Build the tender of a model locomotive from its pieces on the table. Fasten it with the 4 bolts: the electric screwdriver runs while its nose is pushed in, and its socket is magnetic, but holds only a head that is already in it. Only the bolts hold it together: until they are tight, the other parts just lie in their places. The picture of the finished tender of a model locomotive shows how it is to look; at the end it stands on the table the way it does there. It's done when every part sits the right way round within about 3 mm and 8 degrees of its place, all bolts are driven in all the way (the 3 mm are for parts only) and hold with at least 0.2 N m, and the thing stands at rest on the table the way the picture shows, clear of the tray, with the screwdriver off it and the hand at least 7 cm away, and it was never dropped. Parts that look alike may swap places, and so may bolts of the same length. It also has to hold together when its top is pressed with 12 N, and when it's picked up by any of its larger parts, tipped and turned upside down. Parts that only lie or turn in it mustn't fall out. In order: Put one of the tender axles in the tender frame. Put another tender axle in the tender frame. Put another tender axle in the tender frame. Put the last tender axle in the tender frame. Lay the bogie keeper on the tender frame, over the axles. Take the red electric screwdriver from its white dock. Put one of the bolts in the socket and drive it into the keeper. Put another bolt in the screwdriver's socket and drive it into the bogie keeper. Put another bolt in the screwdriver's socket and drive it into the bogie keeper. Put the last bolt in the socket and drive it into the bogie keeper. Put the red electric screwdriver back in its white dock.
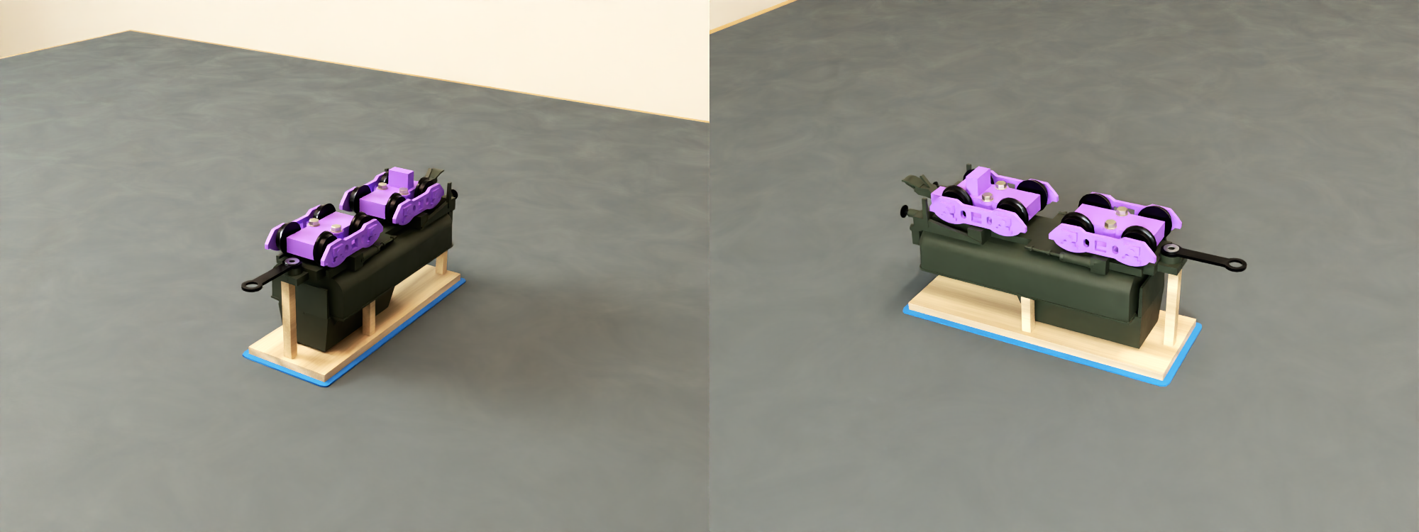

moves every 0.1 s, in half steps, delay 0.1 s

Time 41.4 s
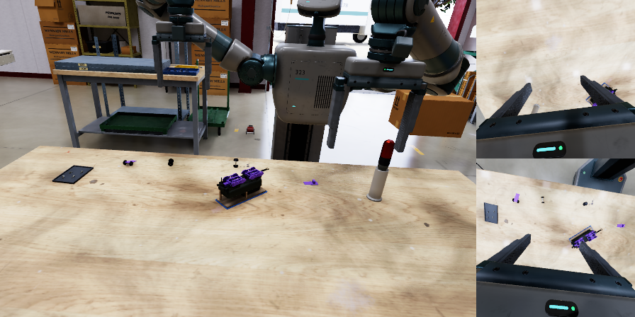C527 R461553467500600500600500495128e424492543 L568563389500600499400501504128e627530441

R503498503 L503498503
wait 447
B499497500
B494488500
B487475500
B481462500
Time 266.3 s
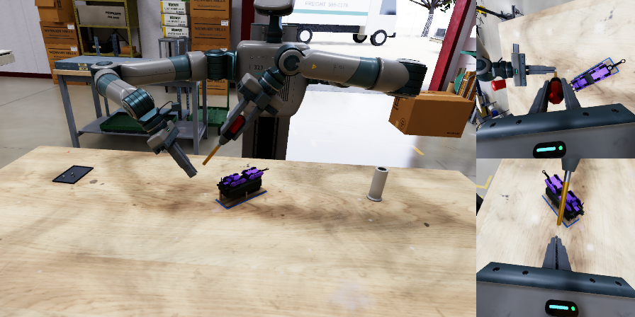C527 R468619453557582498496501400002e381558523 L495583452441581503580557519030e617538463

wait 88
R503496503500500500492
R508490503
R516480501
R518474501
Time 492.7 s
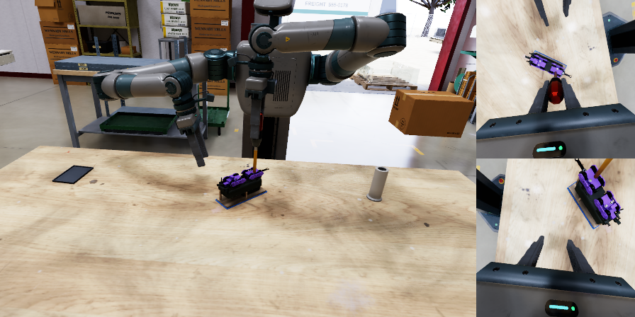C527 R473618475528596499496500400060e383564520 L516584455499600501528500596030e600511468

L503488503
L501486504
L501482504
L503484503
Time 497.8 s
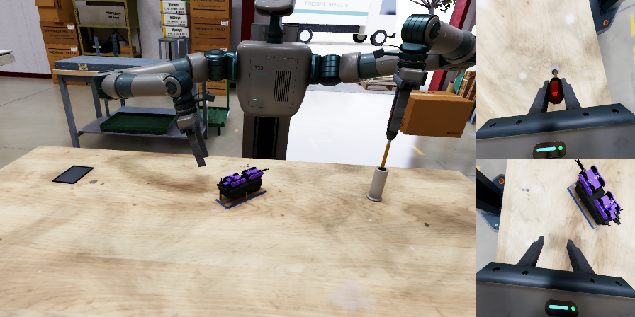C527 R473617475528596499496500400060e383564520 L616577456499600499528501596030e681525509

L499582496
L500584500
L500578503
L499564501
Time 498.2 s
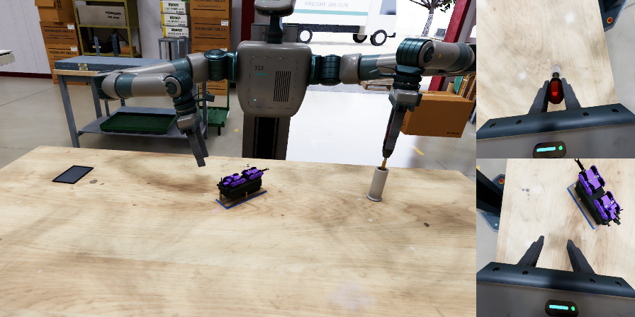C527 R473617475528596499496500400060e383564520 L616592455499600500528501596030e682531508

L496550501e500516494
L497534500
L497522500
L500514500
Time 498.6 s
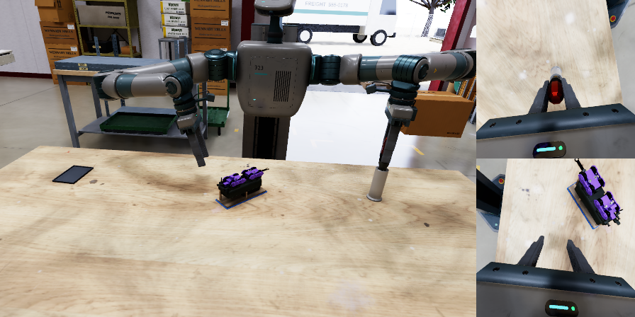C527 R473617475528596499496500400060e383564520 L616600455499600500528501596030e682534508

L500510500
L500506500
hold
hold
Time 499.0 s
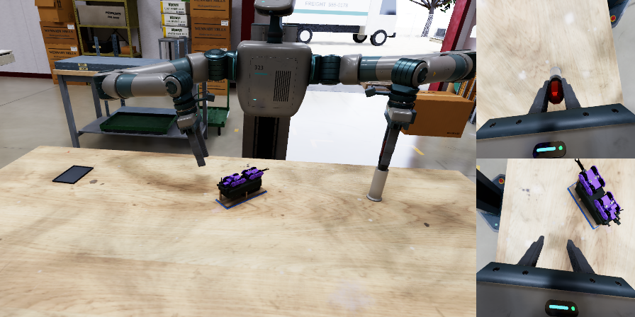C527 R473617475528596499496500400060e383564520 L616601455499600500528500596030e682534508

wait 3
L500500497499500501515
L500502497499500501512
hold
hold
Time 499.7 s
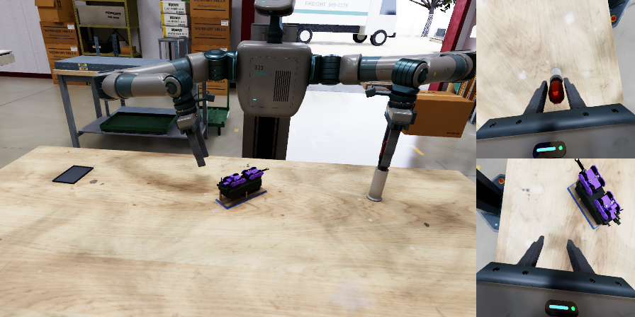C527 R473617475528596499496500400060e383564520 L616602454498600500528501596042e682535508

L500496503499500499514
L500496503
hold
L500482503500500500503
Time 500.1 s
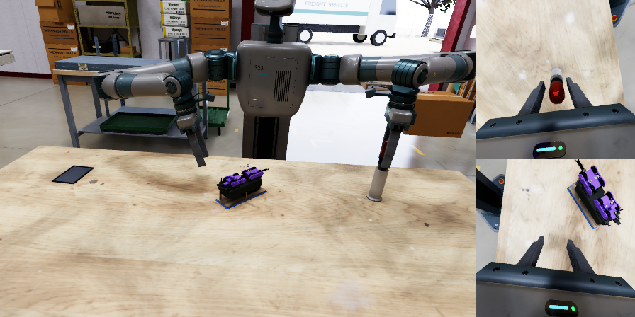C527 R473617475528596499496500400060e383564520 L616602454499600499528501596056e682535508

L501458504500500500508
L501428504
L503410503500500500503
L503402503e492458500
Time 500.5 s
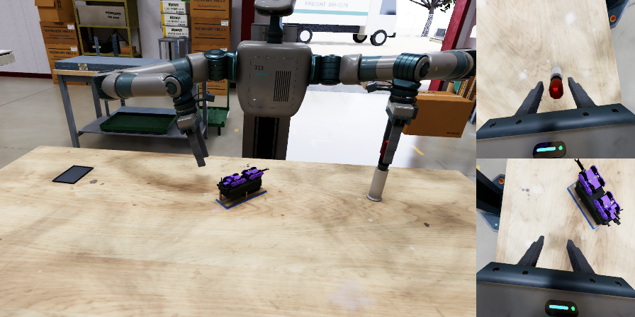C527 R473617475528596499496500400060e383564520 L616594455499600499528501596067e682531508

L500408503500500500503
L500420503
L501434501
L501454501
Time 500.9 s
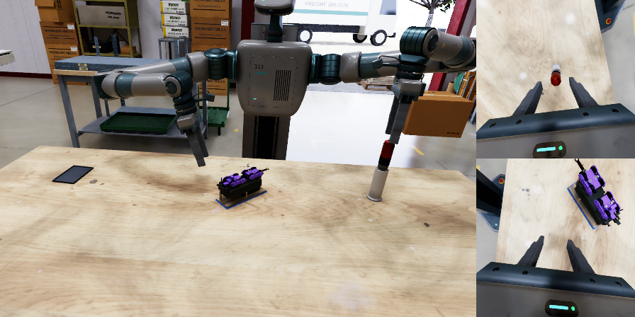C527 R473617475528596499496500400060e383564520 L616579455499600499528501596070e681525509

L501474501
hold
hold
hold
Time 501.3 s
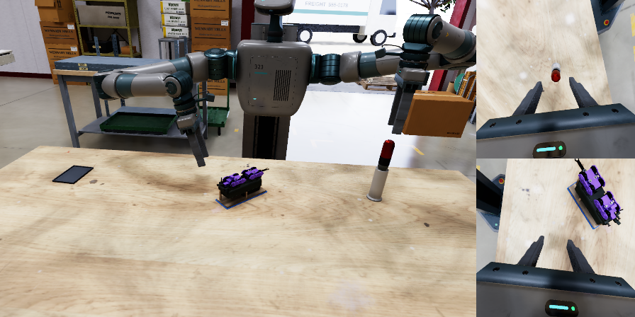C527 R473617475528596499496500400060e383564520 L617574455499600499528501596070e681524508

hold
hold
hold
hold
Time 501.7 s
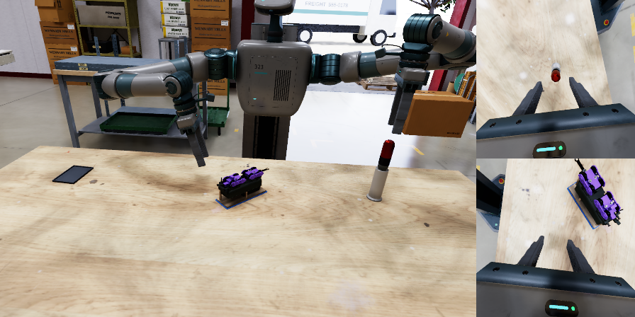C527 R473617475528596499496500400060e383564520 L617574455499600499528501596070e681524508

hold
hold
hold
hold
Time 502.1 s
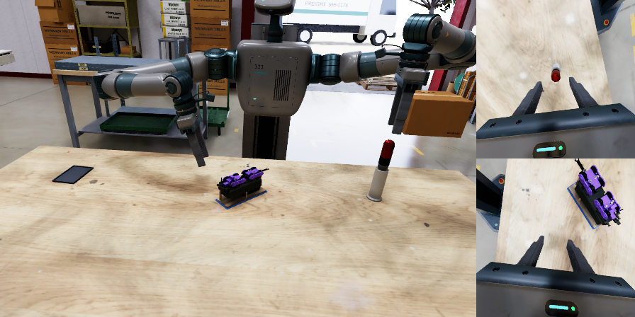C527 R473617475528596499496500400060e383564520 L617574455499600499528501596070e680524508

done
